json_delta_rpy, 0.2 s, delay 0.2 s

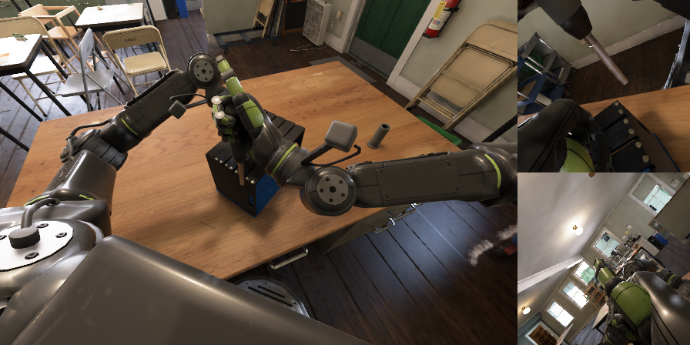R 282 199 431, -35 93 12, 93 32 18, 0, tips 64 95 80, 22 34 63, 6 32 58, -12 29 54, -28 41 70. L 397 181 209, 0 0 -100, 29 96 0, 0, tips 18 -39 106, 19 -51 108, 6 -44 67, -10 -41 60, -22 -40 54. Base. Camera 92 27 608, 56 20 -81, 35 -94 0

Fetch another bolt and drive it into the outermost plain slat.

{"left": {"position": {"x": -0.8, "y": 0.2, "z": -5.8}}}
